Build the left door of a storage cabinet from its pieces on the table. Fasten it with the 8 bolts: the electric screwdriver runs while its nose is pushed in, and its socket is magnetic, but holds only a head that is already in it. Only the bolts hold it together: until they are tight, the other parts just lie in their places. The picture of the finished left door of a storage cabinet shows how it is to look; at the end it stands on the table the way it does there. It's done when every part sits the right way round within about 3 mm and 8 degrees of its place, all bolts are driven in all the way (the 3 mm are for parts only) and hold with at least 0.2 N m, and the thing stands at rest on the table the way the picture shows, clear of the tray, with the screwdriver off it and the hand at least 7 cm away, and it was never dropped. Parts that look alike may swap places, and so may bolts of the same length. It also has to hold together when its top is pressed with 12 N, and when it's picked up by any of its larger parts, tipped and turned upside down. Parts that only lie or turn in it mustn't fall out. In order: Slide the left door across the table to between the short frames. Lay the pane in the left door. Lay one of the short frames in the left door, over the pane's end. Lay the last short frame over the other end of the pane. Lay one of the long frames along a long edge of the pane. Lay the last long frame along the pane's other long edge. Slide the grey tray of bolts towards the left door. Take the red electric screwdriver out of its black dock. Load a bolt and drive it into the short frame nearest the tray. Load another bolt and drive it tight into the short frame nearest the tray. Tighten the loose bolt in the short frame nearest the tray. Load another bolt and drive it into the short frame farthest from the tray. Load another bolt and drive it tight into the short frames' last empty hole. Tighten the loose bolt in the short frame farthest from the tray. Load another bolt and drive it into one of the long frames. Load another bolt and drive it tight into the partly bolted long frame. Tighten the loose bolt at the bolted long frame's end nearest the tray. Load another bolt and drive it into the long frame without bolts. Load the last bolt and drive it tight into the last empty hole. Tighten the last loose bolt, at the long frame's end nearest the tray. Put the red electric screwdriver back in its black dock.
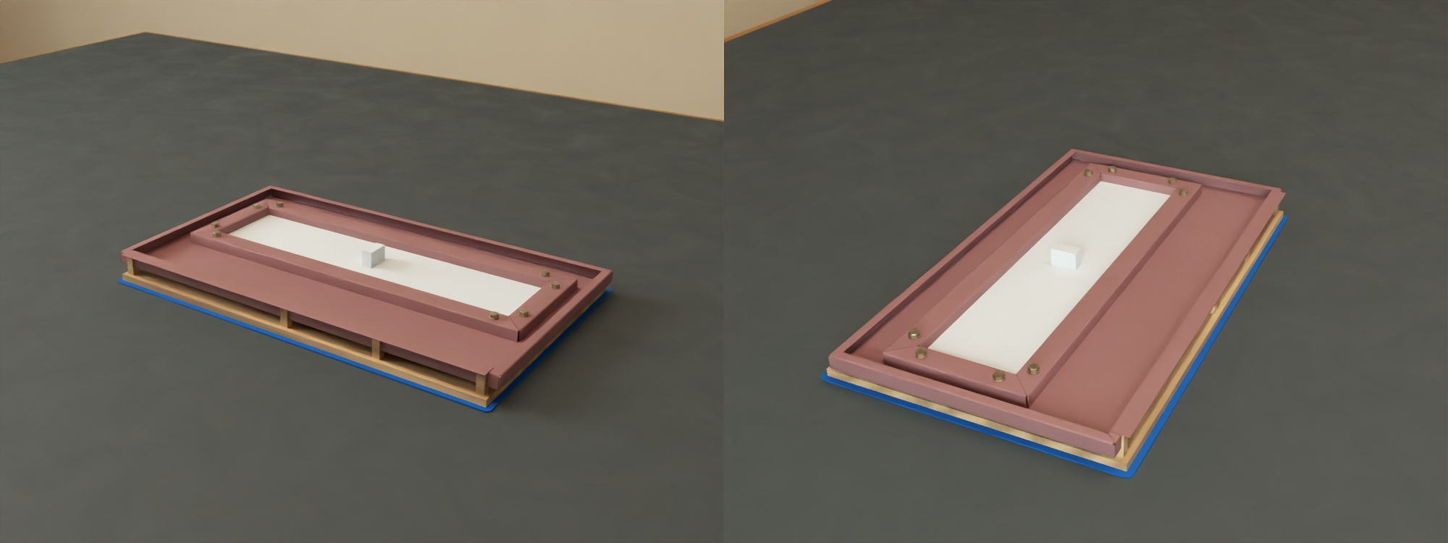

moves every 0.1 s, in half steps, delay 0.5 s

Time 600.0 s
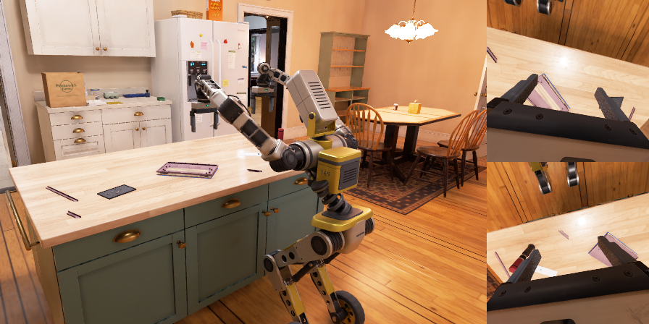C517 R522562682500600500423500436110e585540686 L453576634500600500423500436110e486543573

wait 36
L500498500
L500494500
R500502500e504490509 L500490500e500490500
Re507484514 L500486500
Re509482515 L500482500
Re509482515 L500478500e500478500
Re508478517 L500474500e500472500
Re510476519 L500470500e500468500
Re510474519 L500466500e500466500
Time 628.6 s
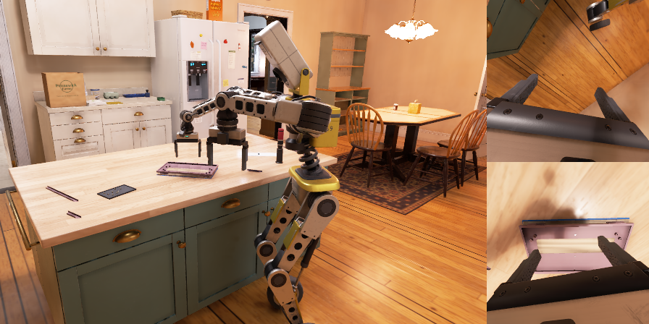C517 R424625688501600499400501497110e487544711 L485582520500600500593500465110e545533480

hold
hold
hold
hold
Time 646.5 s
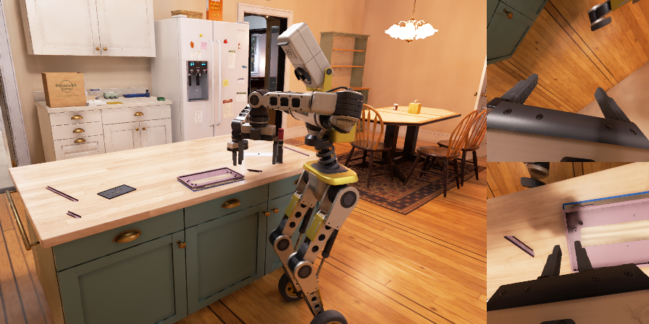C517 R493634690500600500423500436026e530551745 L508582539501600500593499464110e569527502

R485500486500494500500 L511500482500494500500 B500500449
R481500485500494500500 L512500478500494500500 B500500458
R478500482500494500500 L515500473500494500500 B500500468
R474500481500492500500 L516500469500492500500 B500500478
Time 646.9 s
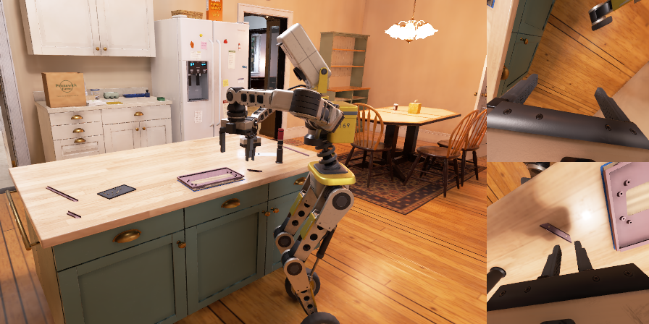C517 R510634710500600500410500457026e559551756 L489582561500600500582500443110e541527510

R472500478500490498500 L517500467500490500500 B500500489
R472500478500490498500e456494495 L517502467500490500500
R476500481500492500500 L516502471500492500500
R483498487 L511500480
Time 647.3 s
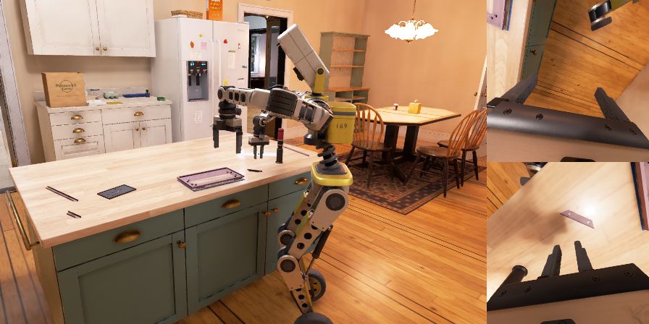C517 R521634719500600500405500468026e575551758 L482582573500600499574500433110e526528516

R491500494500498500500 L504498491500498500500
hold
L500500500
hold
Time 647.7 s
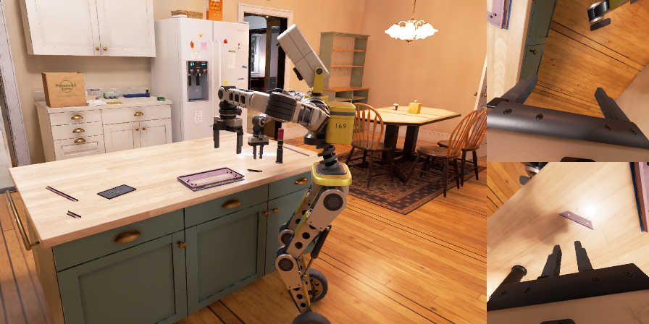C517 R519634718500600500406500466026e572551758 L483582571500600500576500435110e527531514

R500500498
hold
hold
hold
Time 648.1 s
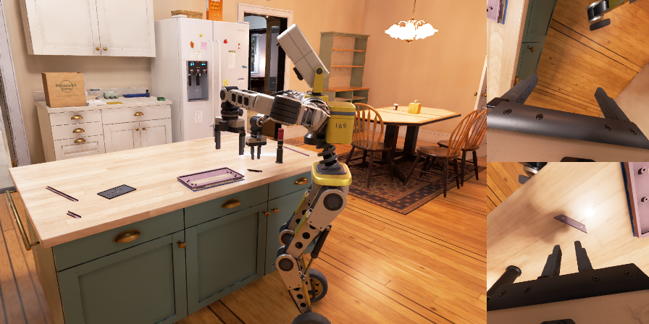C517 R517634716500600500407500463026e568550757 L485582568500600500577500437110e530533512

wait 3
R500500508
R501498521500502500500
R504496542500506500500
R506494564500508500500
R508492583500510500500
R509492595500510500500
R509492601500512500500
R508490605500512500500
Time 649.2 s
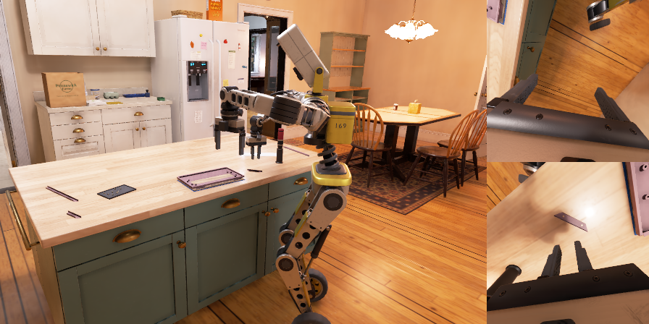C517 R517634718500600500407500464026e570550757 L485583568500600500577500437110e529533512

R509490603500512500500
R509492601502512500500
R509494601502512500500
R509492601500512500500
